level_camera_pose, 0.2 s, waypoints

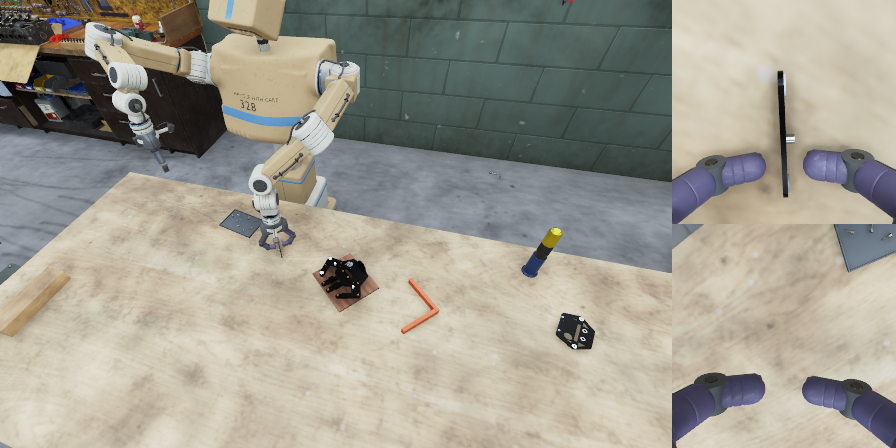R -619 663 898, 0 100 0, 61 0 -79, 21, tips 0 -19 130, 0 19 131. L -246 913 738, 0 100 0, -96 0 -29, 21, tips 0 20 130, 0 -18 130. Base. Camera 916, -3 73 68, 100 5 0
R345666474500600500561500421021t500500500i500500500 L439728434500600500404500471021t500500500i500500500 B500500500

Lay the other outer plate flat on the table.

R345666475500600500561500421022 L439729434500600500404500471022t500499500i500501500
